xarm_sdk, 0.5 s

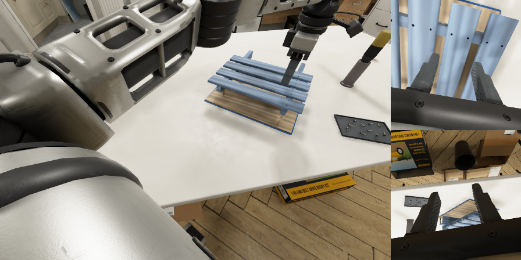R 376 -302 184, 25 43 -87, -86 50 0, 47. L 613 114 139, 0 1 -100, -99 -12 0, 48. Base. Head 39 49. Camera 101 49 401, 51 41 -76, 63 -78 0
right.set_servo_cartesian([375.6, -301.8, 184.2, 179.8, 30.1, -120.4])
right.set_gripper_position(365)
left.set_servo_cartesian([612.6, 114.4, 139.3, -179.8, 0.3, -83.1])
left.set_gripper_position(373)
base.move(0.0, 0.0, 0.0)
head.move(39.0, 49.1)

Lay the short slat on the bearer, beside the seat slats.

right.set_servo_cartesian([375.5, -301.8, 184.2, 179.8, 30.1, -120.4])
left.set_servo_cartesian([583.5, 169.4, 155.3, -179.8, -1.1, -75.1])
left.set_gripper_position(396)
